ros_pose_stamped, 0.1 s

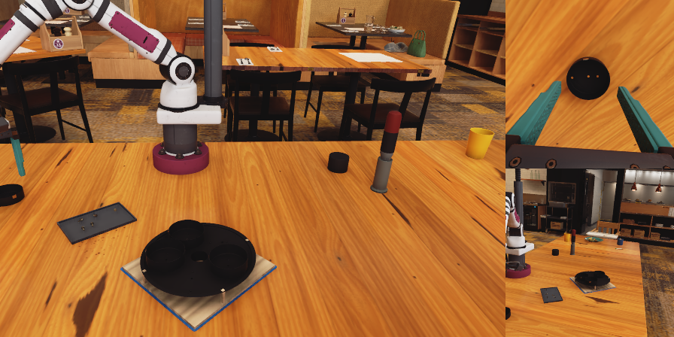R 201 -422 65, 1 -1 -100, 63 -77 1, 80. Camera 1101 59 519, -89 13 -44, 13 99 4
pose: {position: {x: 0.2008, y: -0.4222, z: 0.0650}, orientation: {x: 0.942, y: 0.337, z: 0.002, w: 0.004}}
gripper: {position: 0.0800}

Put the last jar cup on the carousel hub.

pose: {position: {x: 0.2004, y: -0.4219, z: 0.0625}, orientation: {x: 0.942, y: 0.335, z: 0.002, w: 0.004}}
